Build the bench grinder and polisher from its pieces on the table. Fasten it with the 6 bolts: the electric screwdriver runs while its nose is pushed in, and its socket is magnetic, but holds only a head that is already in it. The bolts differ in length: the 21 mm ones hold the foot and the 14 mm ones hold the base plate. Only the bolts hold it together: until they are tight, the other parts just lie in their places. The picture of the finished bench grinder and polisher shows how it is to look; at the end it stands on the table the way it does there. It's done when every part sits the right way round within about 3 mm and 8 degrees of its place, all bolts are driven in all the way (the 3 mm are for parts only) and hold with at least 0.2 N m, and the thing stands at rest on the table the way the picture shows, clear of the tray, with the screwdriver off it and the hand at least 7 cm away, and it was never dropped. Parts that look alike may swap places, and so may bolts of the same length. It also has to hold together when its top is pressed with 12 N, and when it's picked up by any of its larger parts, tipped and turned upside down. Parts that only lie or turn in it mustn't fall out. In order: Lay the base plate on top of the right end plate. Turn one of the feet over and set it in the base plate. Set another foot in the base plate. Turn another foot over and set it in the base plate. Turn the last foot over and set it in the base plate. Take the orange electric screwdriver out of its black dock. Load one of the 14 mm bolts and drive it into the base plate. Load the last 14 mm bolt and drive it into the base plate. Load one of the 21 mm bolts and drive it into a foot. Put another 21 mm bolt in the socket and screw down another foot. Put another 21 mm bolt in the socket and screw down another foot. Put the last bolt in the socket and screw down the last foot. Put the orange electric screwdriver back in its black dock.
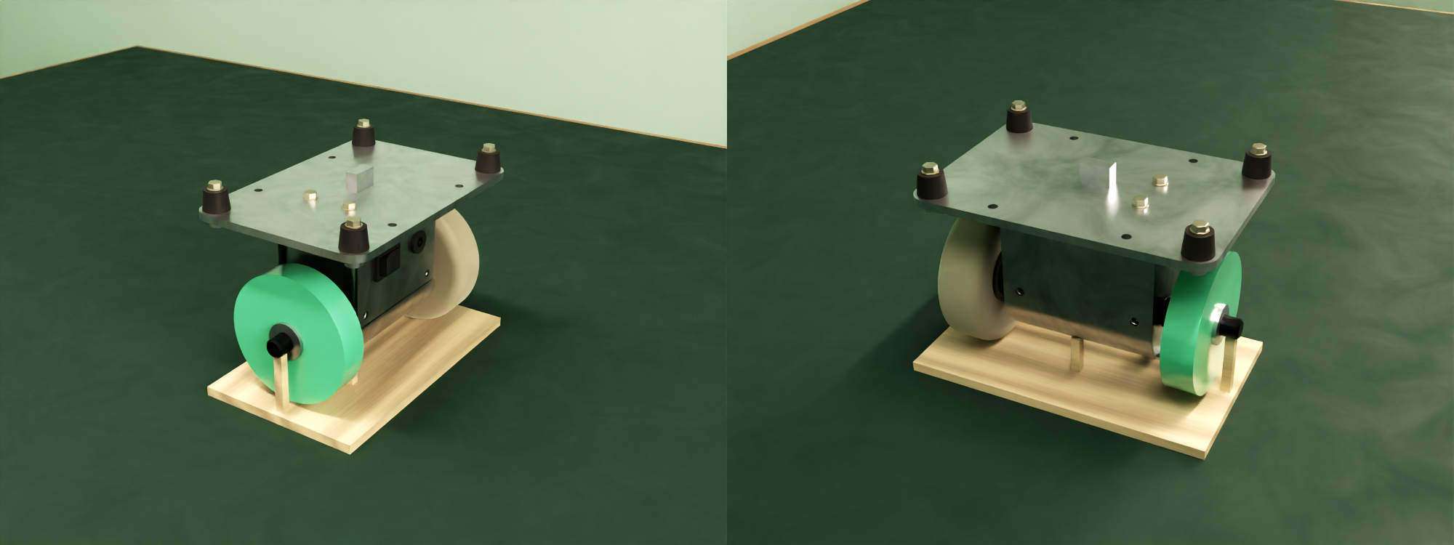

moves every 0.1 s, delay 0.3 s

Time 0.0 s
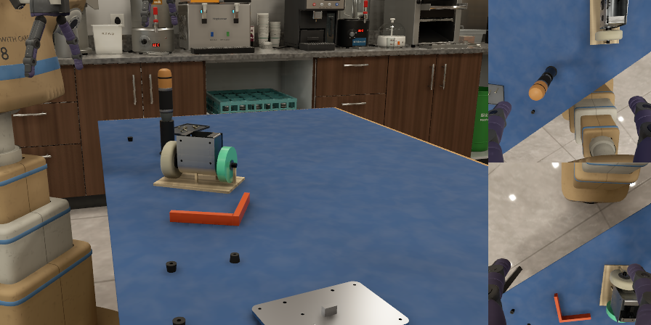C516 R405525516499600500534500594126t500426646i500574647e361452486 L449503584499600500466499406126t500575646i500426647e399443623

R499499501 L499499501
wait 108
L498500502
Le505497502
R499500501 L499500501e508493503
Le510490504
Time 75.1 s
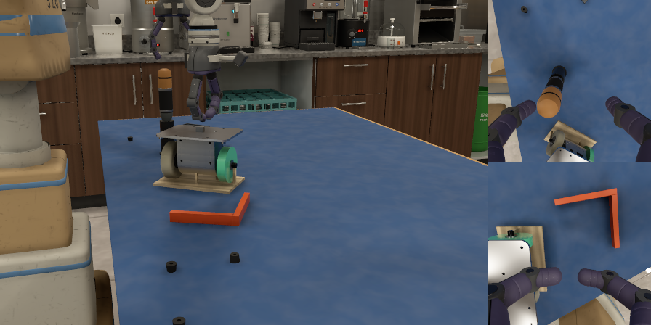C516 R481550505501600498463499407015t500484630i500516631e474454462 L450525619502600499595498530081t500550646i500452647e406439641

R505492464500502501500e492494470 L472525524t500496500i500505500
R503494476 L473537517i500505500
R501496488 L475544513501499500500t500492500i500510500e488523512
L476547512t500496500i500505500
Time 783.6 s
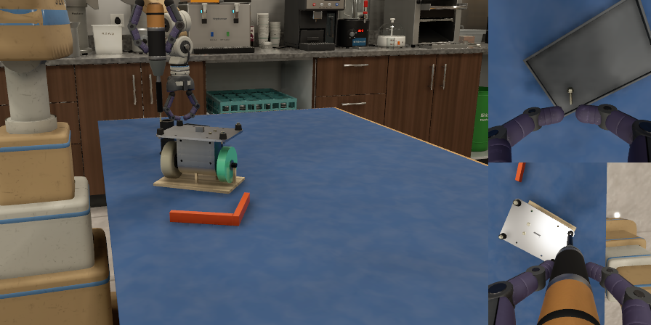C516 R453517534500600500401500484029t500477646i500523646e432433486 L448583671502600499584499554011t500514630i500487630e410478690

R497502501
hold
hold
hold
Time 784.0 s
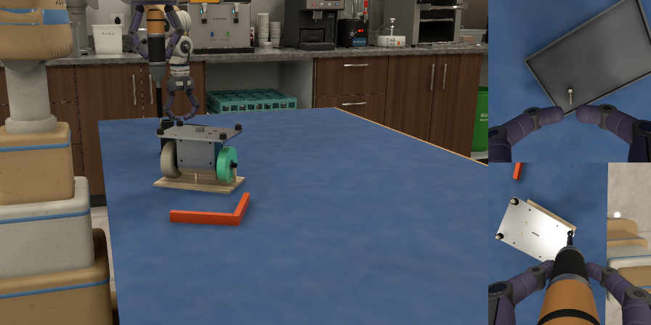C516 R452520535500600500401500484029t500477646i500523646e433433487 L448582671502600499584499554011t500514630i500487630e410478690

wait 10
R499497502
hold
R499498502
hold
R499498500
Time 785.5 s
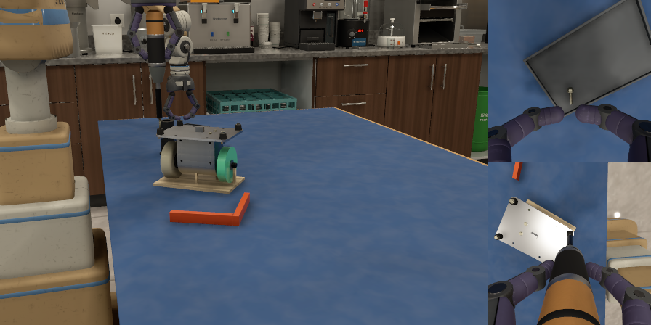C516 R452520535500600500401500484029t500477646i500523646e433434487 L448583671502600499584499554011t500514630i500487630e410478690

R499498500
R498499500
R498499500
R499499500
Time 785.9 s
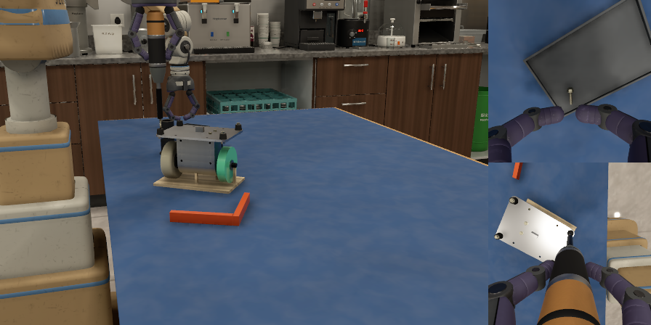C516 R452520535500600500401500484029t500477646i500523646e434434487 L448583671502600499584499554011t500514630i500487630e410478690

R499497501
R498497501
hold
hold
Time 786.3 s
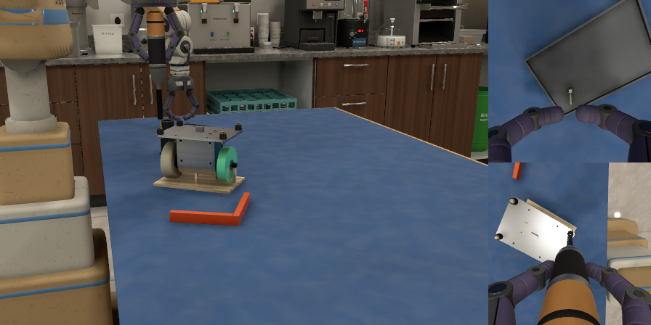C516 R452521535501600500401501484029t500477646i500523646e434434487 L448582671502600499584499554011t500514630i500487630e410478690

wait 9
R499496501
R499495500
R498495500
hold
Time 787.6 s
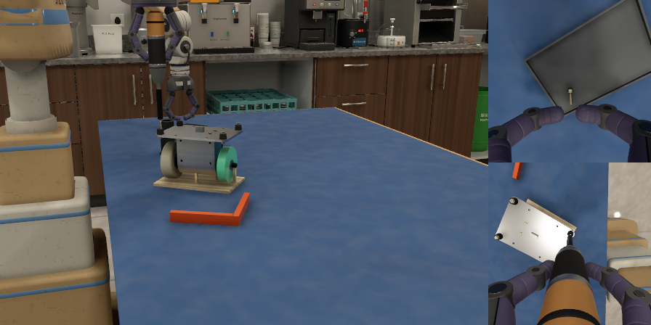C516 R452521535500600500401500484029t500477646i500523646e434434487 L448583671502600499584499554011t500514630i500487630e410478690

hold
hold
hold
hold
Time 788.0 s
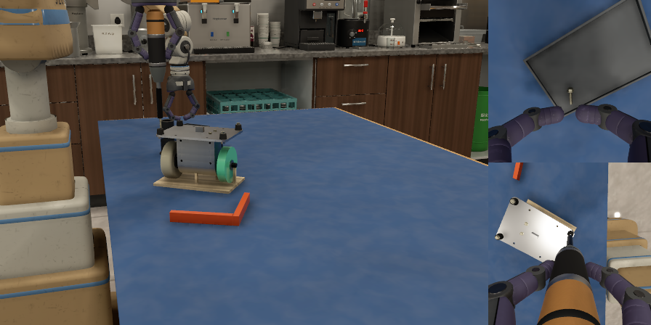C516 R452520535500600500401500484029t500477646i500523646e433434487 L448583671502600499584499554011t500514630i500487630e410478690

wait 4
Ri500466483
hold
hold
hold
R498498501
R497499501
hold
R498498501
R499499501
hold
R498498500
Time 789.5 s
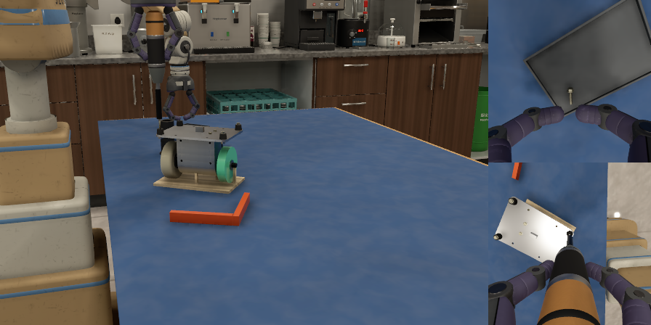C516 R452520535500600500401500484029t500477646i500523646e433434487 L448583671502600499584499554011t500514630i500487630e410478690

R498498500
R498499501
R499499501
R499499501
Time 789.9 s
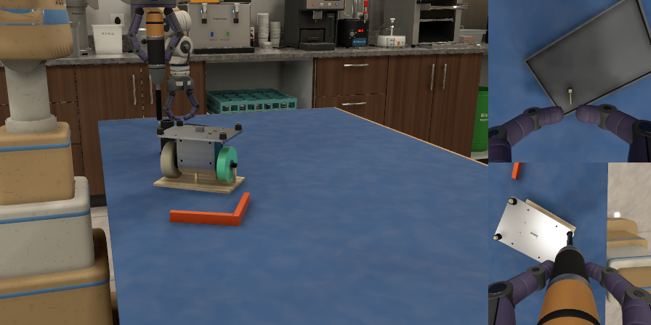C516 R452521535500600500401500484029t500477646i500523646e434434487 L448583671502600499584499554011t500514630i500487630e410478690

R499500500
R498500500
R498500501
R498500501
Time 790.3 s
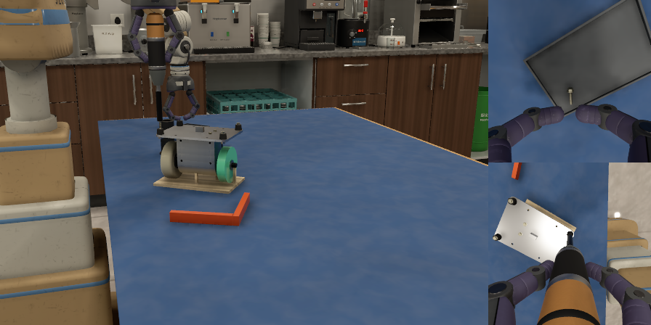C516 R452522535500600500401500484029t500477646i500523646e434435487 L448583671502600499584499554011t500514630i500487630e410478690

R498500501
hold
R499498501
R499498501
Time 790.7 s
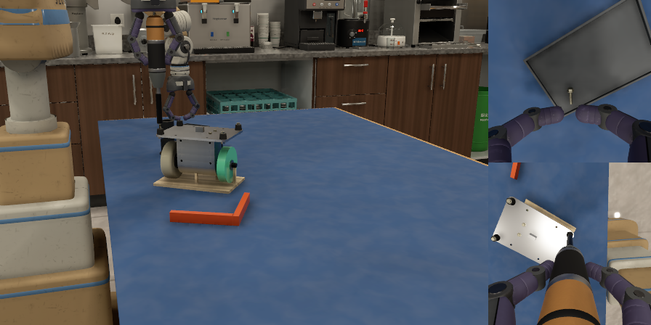C516 R452523535500600500401500484029t500477646i500523646e434435487 L448583671502600499584499554011t500514630i500487630e410478690

R499499501
hold
R498499501
R498499501
R498499500
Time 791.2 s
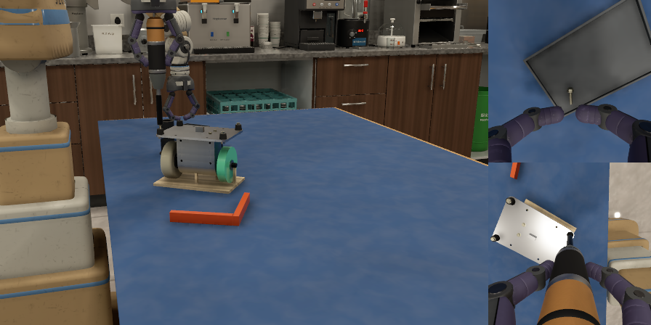C516 R452524535500600500401500484029t500477646i500523646e435436487 L448583671502600499584499554011t500514630i500487630e410478690

R499499500
R498497501
R498497501
hold
hold
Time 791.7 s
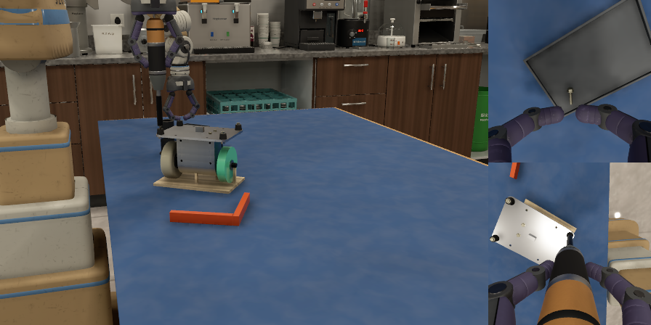C516 R452524535500600500401500484029t500477646i500523646e435436487 L448582671502600499584499554011t500514630i500487630e410478690

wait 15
R499499501
R499501501
R498502500
hold
hold
R499501500
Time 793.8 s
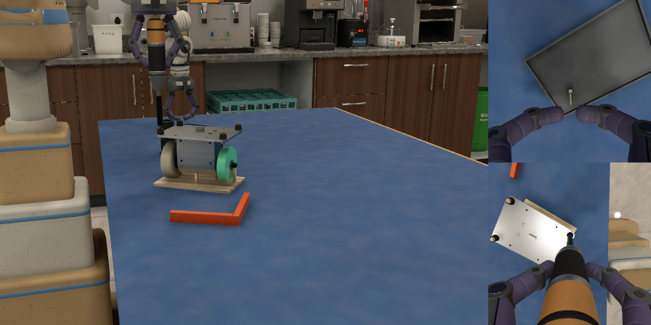C516 R452525535500600500401500484029t500477646i500523646e435436488 L448582671502600499584499554011t500514630i500487630e410478690

hold
hold
hold
R498501500
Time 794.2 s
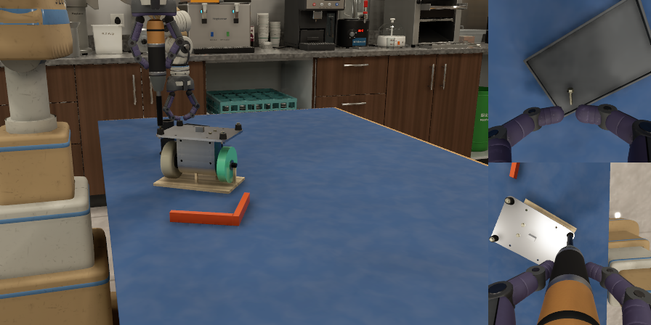C516 R452525535501600500401501484029t500477646i500523646e435436487 L448583671502600499584499554011t500514630i500487630e410478690

hold
hold
Ri500466484
R499501500
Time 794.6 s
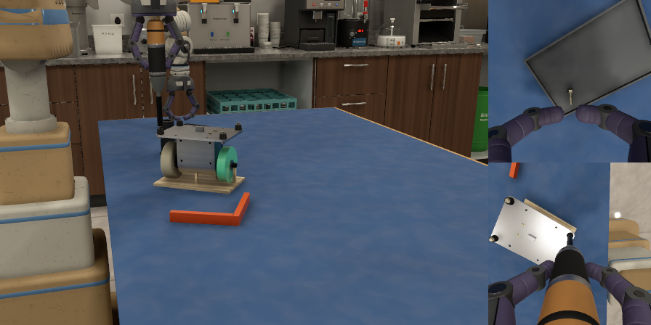C516 R452525535501600500401500484029t500477646i500523646e435437487 L448583671502600499584499554011t500514630i500487630e410478690

hold
hold
R498501500
hold
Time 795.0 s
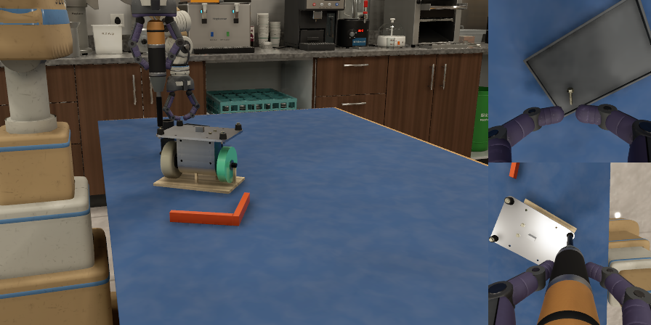C516 R452525535501600500401500484029t500477646i500523646e435437487 L448583671502600499584499554011t500514630i500487630e410478690

hold
hold
R498501500
hold
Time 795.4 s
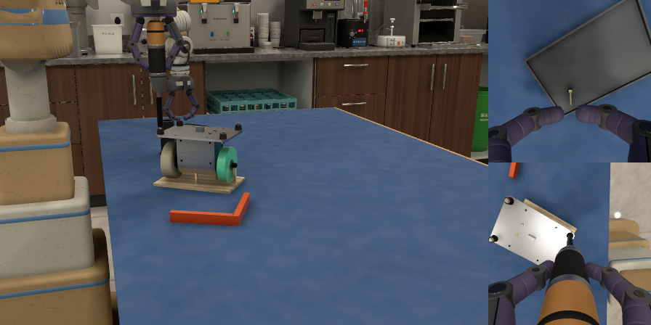C516 R452525535501600500401500484029t500477646i500523646e435437487 L448583671502600499584499554011t500514630i500487630e410478690

hold
R499501500
hold
R498501500
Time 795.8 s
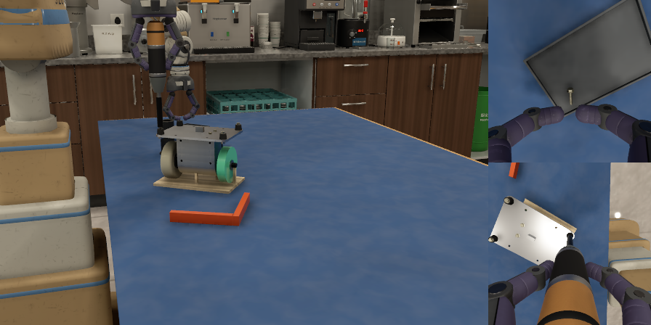C516 R452526535501600500401501484029t500477646i500523646e435437487 L448583671502600499584499554011t500514630i500487630e410478690

hold
R498501500
hold
hold
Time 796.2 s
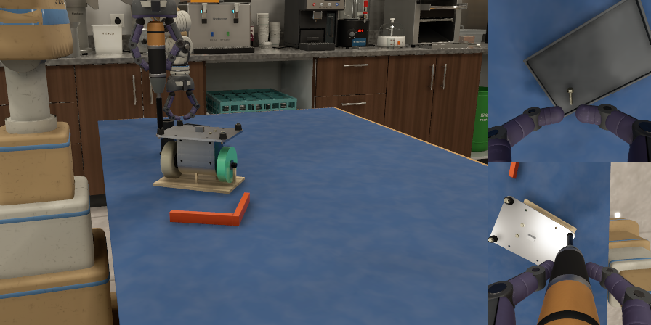C516 R452526535501600500401500484029t500477646i500523646e436437488 L448583671502600499584499554011t500514630i500487630e410478690

R498501500
hold
hold
R499501500
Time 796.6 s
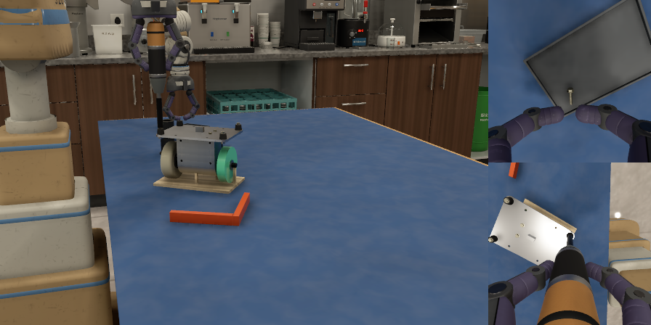C516 R452526535501600500401501484029t500477646i500523646e436437488 L448583671502600499584499554011t500514630i500487630e410478690

hold
R498501500
hold
R498501500
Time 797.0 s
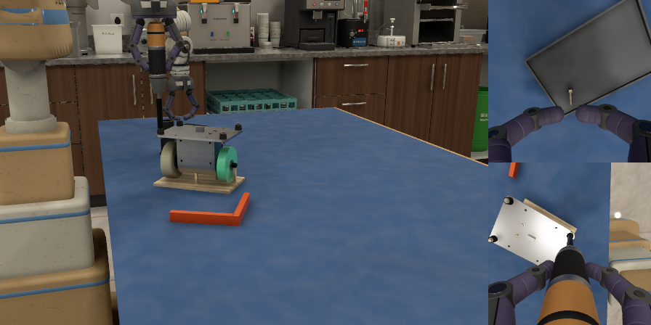C516 R452526535501600500401500484029t500477646i500523646e436437488 L448583671502600499584499554011t500514630i500487630e410478690

hold
hold
R498501500
hold
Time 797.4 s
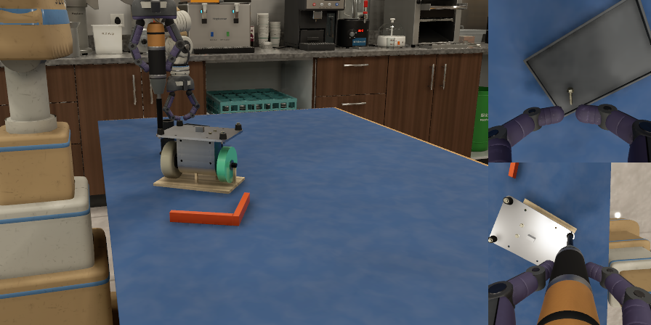C516 R452526535501600500401500484029t500477646i500523646e436437488 L448583671502600499584499554011t500514630i500487630e410478690

hold
R498501500
hold
hold
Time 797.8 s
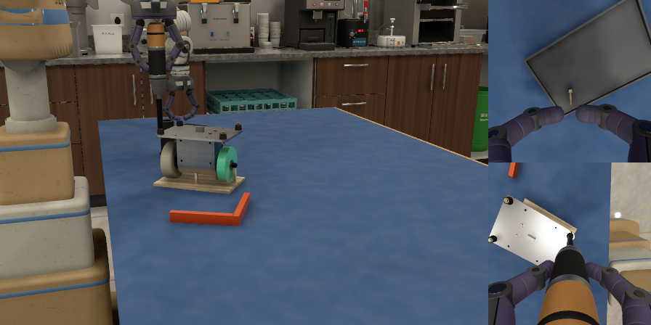C516 R452526535501600500401501484029t500477646i500523646e436437488 L448583671502600499584499554011t500514630i500487630e410478690

hold
R498502500
hold
R498501500
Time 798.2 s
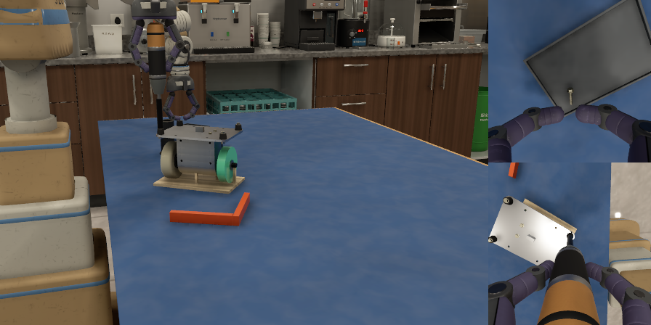C516 R452527535501600500401501484029t500477646i500523646e436437488 L448583671502600499584499554011t500514630i500487630e410478690

hold
hold
hold
hold
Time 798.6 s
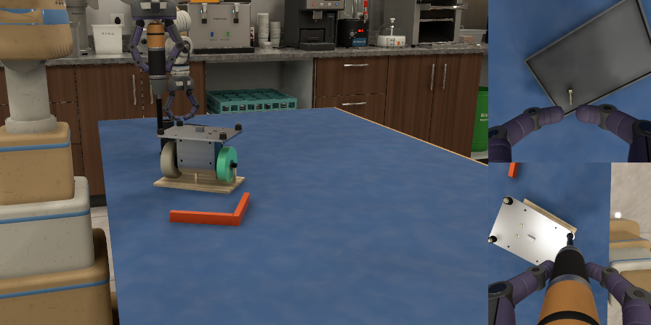C516 R452527535501600500401501484029t500477646i500523646e436438488 L448583671502600499584499554011t500514630i500487630e410478690

hold
hold
hold
hold
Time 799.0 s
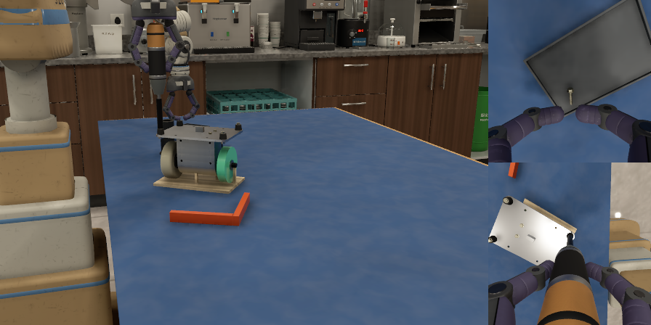C516 R452527535501600500401501484029t500477646i500523646e436437488 L448583671502600499584499554011t500514630i500487630e410478690

hold
R499502500
hold
hold
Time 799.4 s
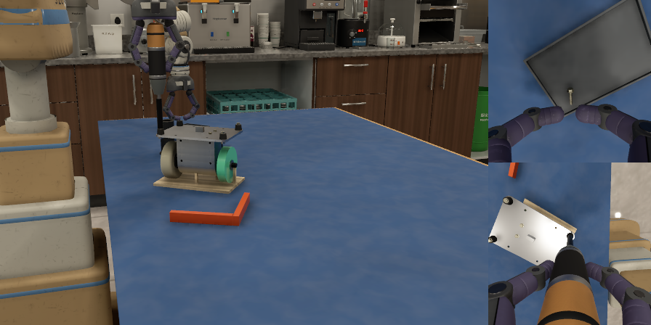C516 R452527535501600500401501484029t500477646i500523646e436437488 L448583671502600499584499554011t500514630i500487630e410478690

R498501500e515543493
hold
hold
hold
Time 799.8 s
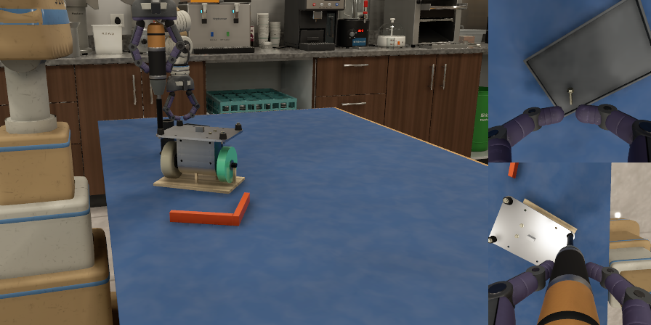C516 R452527535501600500401501484029t500477646i500523646e436438488 L448583671502600499584499554011t500514630i500487630e410478690

hold
hold
hold
hold
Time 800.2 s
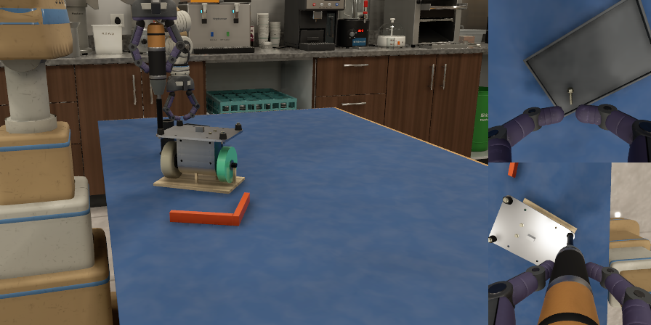C516 R452527535500600500401500484029t500477646i500523646e439448485 L448583671502600499584499554011t500514630i500487630e410478690

hold
hold
hold
hold
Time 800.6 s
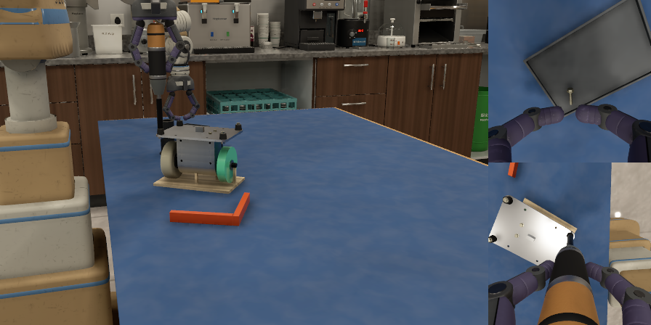C516 R452527535501600500401501484029t500477646i500523646e439448485 L448583671502600499584499554011t500514630i500487630e410478690

hold
hold
hold
hold
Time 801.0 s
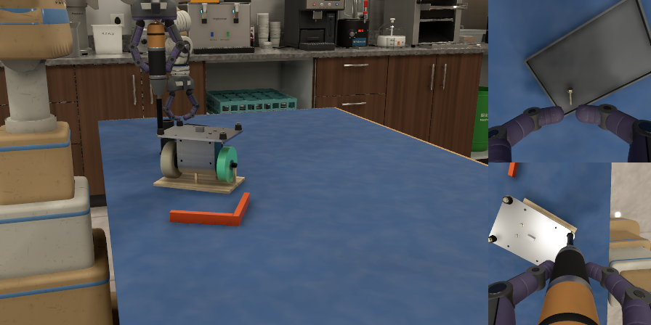C516 R452527535501600500401501484029t500477646i500523646e439448485 L448583671502600499584499554011t500514630i500487630e410478690

hold
hold
hold
hold
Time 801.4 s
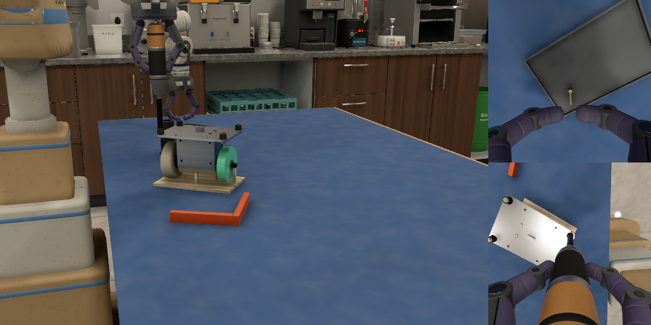C516 R452527535501600500401501484029t500477646i500523646e439448485 L448583671502600499584499554011t500514630i500487630e410478690

hold
hold
hold
hold
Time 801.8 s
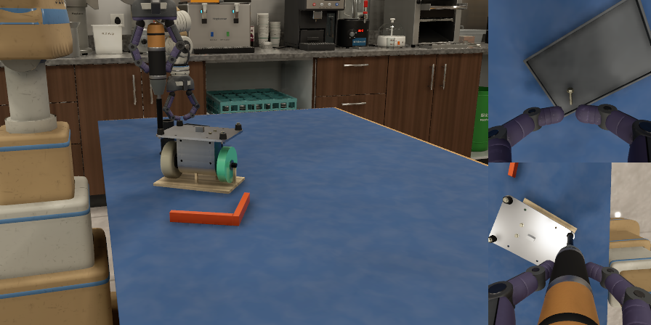C516 R452527535501600500401501484029t500477646i500523646e439448485 L448583671502600499584499554011t500514630i500487630e410478690

hold
hold
hold
hold
